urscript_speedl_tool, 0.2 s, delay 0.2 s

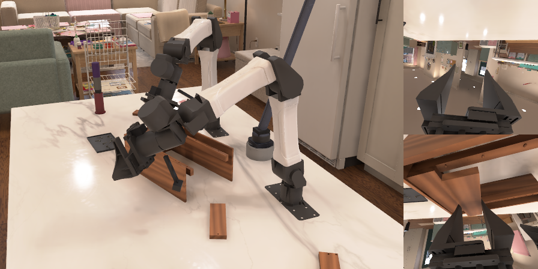R -126 543 1331, -35 88 -32, 65 -1 -76, 42. L -199 519 974, -85 44 27, -30 0 -95, 63. Camera 1443, 0 40 92, 100 0 0

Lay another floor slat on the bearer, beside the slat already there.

speedl(in_tool([0.006, 0.002, 0.011, 0.00, 0.00, 0.00]), a=5) # right
rq_move(145) # right
speedl(in_tool([0.144, 0.172, -0.104, -0.47, 0.41, -0.52]), a=5) # left
rq_move(26) # left
